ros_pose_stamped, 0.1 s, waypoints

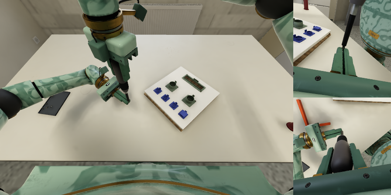R 401 78 279, 0 -1 -100, -57 -82 0, 34. L 407 88 105, -57 -80 -19, -82 58 0, 2. Base. Head 0 58. Camera 172 0 511, 53 0 -85, 0 -100 0
right_pose: {position: {x: 0.4011, y: 0.0780, z: 0.2794}, orientation: {x: 0.954, y: -0.300, z: 0.001, w: 0.002}}
right_gripper: {position: 0.0340}
left_pose: {position: {x: 0.4073, y: 0.0879, z: 0.1050}, orientation: {x: 0.355, y: -0.684, z: 0.293, w: 0.566}}
left_gripper: {position: 0.0017}
base: {forward: 0.0000, left: 0.0000, turn_left: 0.000}
head: {pan: 0.000, tilt: 1.013}

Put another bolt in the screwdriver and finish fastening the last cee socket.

right_pose: {position: {x: 0.4027, y: 0.0790, z: 0.2755}, orientation: {x: 0.954, y: -0.300, z: 0.002, w: 0.006}}
right_gripper: {position: 0.0000}
left_pose: {position: {x: 0.4074, y: 0.0883, z: 0.1052}, orientation: {x: 0.355, y: -0.684, z: 0.293, w: 0.566}}
left_gripper: {position: 0.0000}
base: {forward: 0.0000, left: 0.0001, turn_left: 0.000}
head: {pan: 0.003, tilt: 1.013}
